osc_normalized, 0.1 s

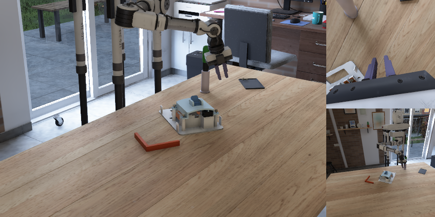R 652 -52 134, 15 23 -96, 68 68 27, 20. Base. Camera 1662 -1781 779, -57 73 -37, 79 61 0

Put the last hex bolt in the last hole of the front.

[-0.012, 0.145, 0.002, -0.049, -0.017, 0.164, 0.63, 0.000, 0.000, 0.000]
